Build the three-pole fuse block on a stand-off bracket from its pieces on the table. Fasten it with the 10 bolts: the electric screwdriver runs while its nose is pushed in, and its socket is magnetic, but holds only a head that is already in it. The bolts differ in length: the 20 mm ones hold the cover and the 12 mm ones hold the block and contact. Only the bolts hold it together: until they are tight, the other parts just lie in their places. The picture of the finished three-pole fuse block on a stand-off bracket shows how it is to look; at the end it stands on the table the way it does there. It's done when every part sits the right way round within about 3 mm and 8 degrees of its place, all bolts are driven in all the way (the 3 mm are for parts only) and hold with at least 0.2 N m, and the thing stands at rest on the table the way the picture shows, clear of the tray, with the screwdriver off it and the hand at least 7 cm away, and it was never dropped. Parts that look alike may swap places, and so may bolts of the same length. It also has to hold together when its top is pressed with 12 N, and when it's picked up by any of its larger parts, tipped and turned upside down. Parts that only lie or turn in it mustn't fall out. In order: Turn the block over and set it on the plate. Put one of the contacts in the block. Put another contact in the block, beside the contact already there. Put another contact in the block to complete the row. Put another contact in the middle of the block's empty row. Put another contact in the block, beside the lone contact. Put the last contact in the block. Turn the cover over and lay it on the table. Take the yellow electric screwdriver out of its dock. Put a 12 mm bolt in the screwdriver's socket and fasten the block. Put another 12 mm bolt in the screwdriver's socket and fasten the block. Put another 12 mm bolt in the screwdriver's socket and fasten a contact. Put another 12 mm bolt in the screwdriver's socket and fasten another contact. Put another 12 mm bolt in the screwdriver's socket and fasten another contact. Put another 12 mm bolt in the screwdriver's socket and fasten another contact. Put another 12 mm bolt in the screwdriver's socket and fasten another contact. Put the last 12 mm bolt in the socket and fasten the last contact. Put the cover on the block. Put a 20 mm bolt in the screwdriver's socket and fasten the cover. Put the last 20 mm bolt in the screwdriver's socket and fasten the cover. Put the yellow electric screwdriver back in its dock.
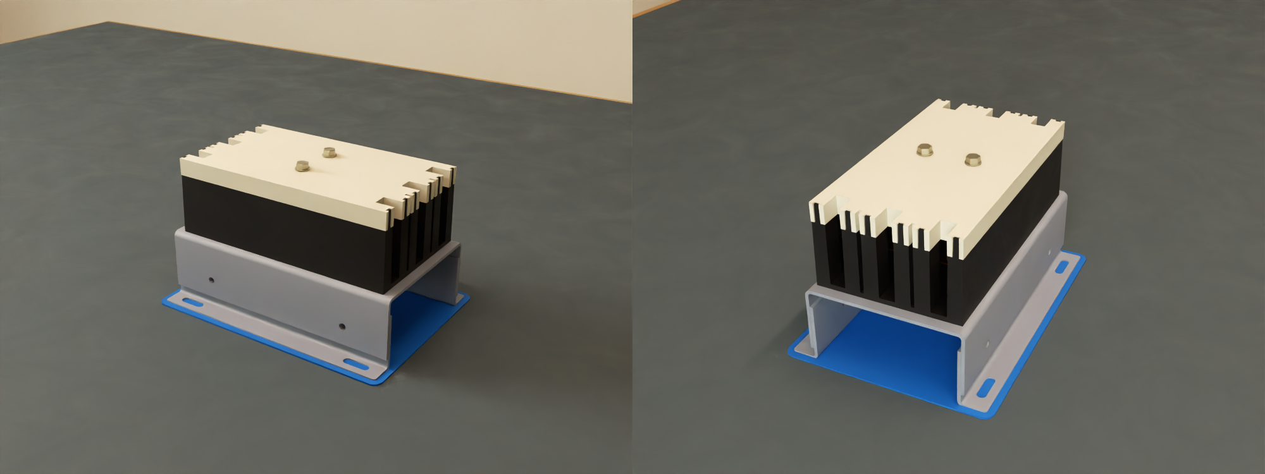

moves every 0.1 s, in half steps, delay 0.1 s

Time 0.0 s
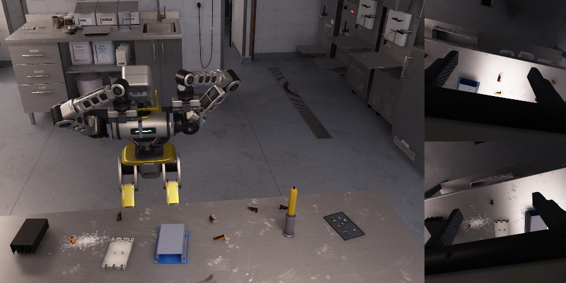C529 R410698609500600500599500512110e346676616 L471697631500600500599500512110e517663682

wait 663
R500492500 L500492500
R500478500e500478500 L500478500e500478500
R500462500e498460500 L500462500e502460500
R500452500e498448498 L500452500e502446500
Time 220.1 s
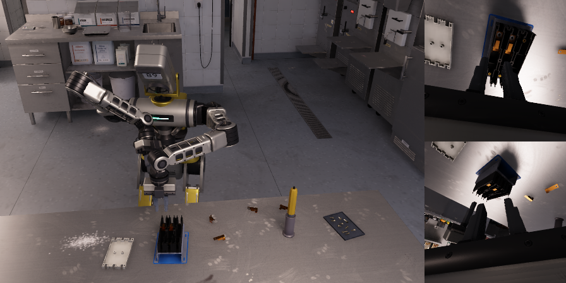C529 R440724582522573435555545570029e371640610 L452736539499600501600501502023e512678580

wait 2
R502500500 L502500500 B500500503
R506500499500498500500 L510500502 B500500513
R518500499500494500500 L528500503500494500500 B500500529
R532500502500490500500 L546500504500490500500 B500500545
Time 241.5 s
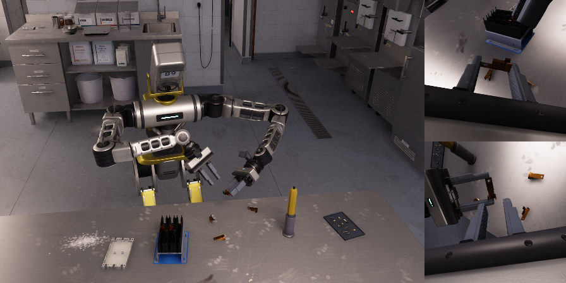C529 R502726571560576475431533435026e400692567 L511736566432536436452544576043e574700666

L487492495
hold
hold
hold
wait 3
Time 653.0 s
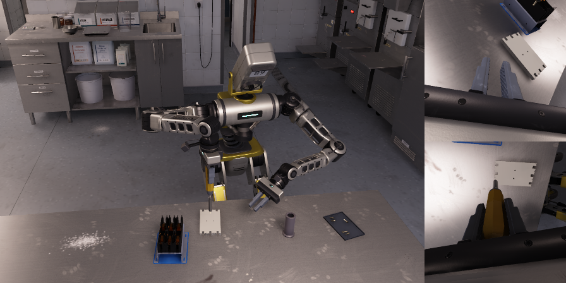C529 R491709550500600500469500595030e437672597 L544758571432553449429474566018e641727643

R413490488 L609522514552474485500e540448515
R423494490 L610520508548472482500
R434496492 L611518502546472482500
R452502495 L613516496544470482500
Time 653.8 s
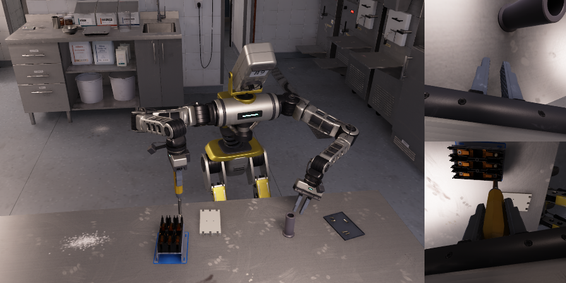C529 R468711547500600500469500595030e429677604 L592766571468591476405469509018e650712645

L607510471527470476500
R500500500 L600508464524472480500
L591506458520476481500
L581504456517480483500
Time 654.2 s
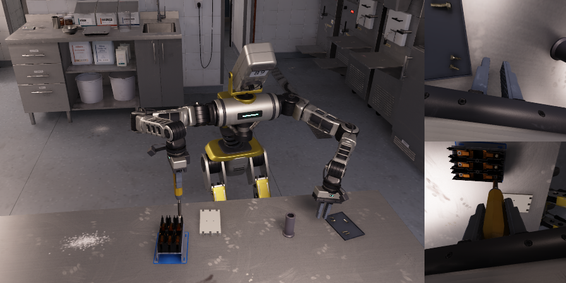C529 R468712546500600500469500595030e429677604 L614768565486598490403484483018e645709637

L568504460513482484500
L555504467509486485500
L541502475506490489500
L530502481503492492500
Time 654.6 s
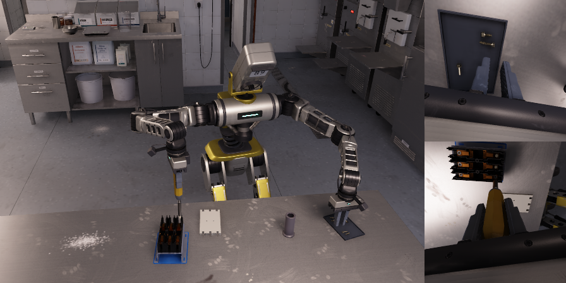C529 R468712546500600500470500595030e429677604 L628769557497600498405496470018e638706629

L521504488503494494500
L512502492
hold
hold
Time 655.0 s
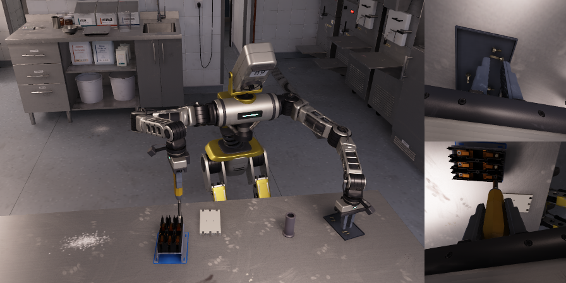C529 R468712546500600500470500595030e429677604 L632769555500600500406500467018e635706626

hold
hold
hold
hold
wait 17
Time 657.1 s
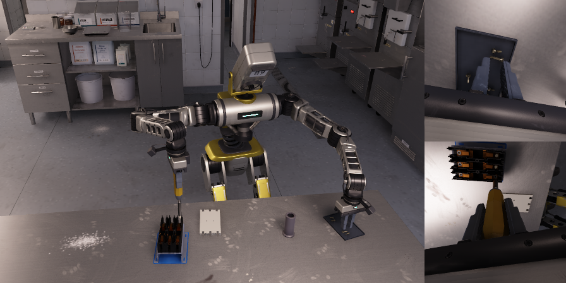C529 R468712546500600500470500595030e429677604 L632769555500600500406500467018e635706626

hold
hold
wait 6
R498510500
R494526499
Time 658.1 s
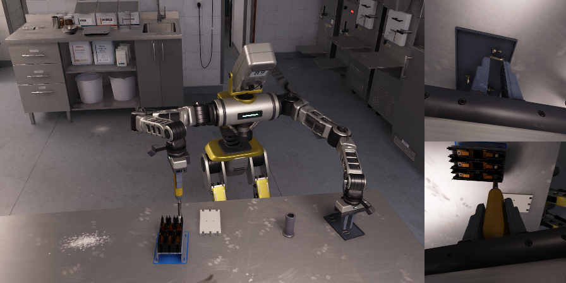C529 R468713546500600500469500595030e428677604 L632769555500600500406500467018e635706626

R492530499
R494522499
R498512500
R500508500
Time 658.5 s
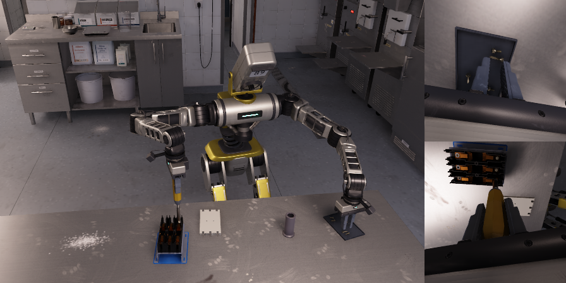C529 R466718546500600500470500595030e427679605 L632769555500600500406500467018e635706626

R502504500
R502502500
R500502500
hold
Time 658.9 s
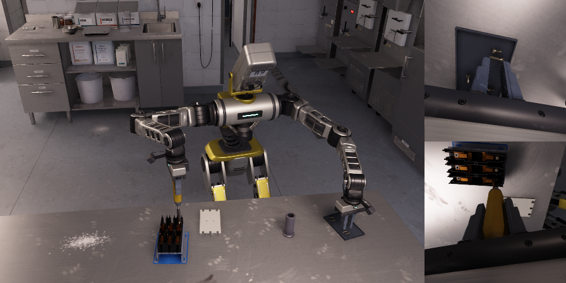C529 R467719546500600500469500595030e427679604 L632769555500600500406500467018e635706626

R500502500
hold
R500504500
R498506500
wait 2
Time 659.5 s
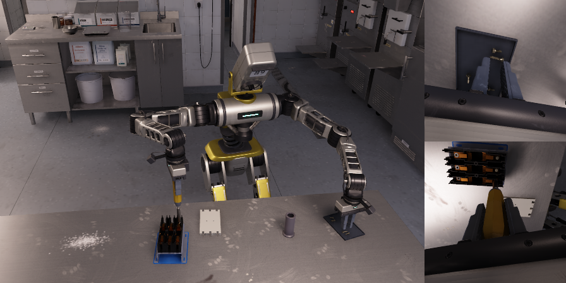C529 R467719546500600500469500595030e427680605 L632769555500600500406500467018e635706626

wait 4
R500502500
R500496502
R500494502
R500492500
hold
